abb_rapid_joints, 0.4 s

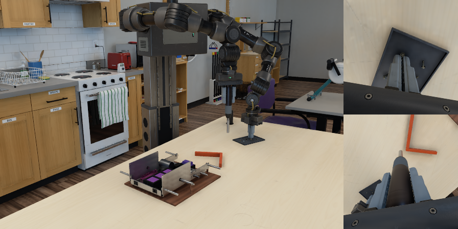R joints 92 -4 -110 77 -70 7 12, 526 9 282, 0 1 -100, -35 -94 -1, 30. L joints 57 39 -114 92 -44 -26 57, 375 302 18, 0 0 -100, 99 17 0, 2. Torso joints 914. Base. Camera 1646 -928 602, -84 48 -26, 50 87 -2
T_ROB_R: MoveAbsJ [91.8,-3.9,-110.3,76.9,-69.9,6.6,11.9], vmax, fine, tool0;
T_ROB_R: g_MoveTo 30.1;
T_ROB_L: MoveAbsJ [56.9,38.9,-114.1,91.9,-44.3,-26.4,57.1], vmax, fine, tool0;
T_ROB_L: g_MoveTo 1.6;
Set_torso [914.3];
Set_base [0.0,0.0,0.0];

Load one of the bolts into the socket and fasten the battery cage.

T_ROB_R: MoveAbsJ [90.0,12.3,-106.2,89.0,-64.1,6.8,7.7], vmax, fine, tool0;
T_ROB_R: g_MoveTo 0.1;
T_ROB_L: MoveAbsJ [61.5,41.3,-113.4,100.8,-47.3,-27.3,53.0], vmax, fine, tool0;
T_ROB_L: g_MoveTo 0.3;
